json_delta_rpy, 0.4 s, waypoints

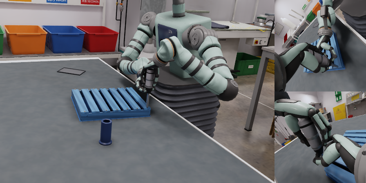R 372 286 117, -15 90 -41, 99 17 0, 11, tips 15 24 90, 16 56 92, 5 38 53. L 373 278 157, 0 0 -100, -34 94 0, 35, tips 13 -15 104, 20 -63 105, 6 -63 106. Base. Camera 1020 1331 567, -46 -82 -35, -88 46 9

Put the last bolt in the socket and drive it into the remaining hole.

{"right": {"position": {"x": -0.5, "y": 0.2, "z": -0.2}, "grip": 0.00, "thumb": {"thumb_x": 1.1, "thumb_y": 12.6, "thumb_z": -5.7}, "index": {"index_x": 1.2, "index_y": -14.2, "index_z": -6.4}, "middle": {"middle_x": 0.0, "middle_y": 0.0, "middle_z": -0.1}}, "left": {"position": {"x": -0.3, "y": 0.5, "z": -3.7}, "rotation": {"roll": 0.1, "pitch": 0.3, "yaw": 0.0}, "grip": 0.36, "thumb": {"thumb_x": 0.0, "thumb_y": 1.1, "thumb_z": 0.2}, "index": {"index_x": -0.5, "index_y": 8.7, "index_z": 0.0}, "middle": {"middle_x": 0.0, "middle_y": 4.9, "middle_z": 0.1}}}
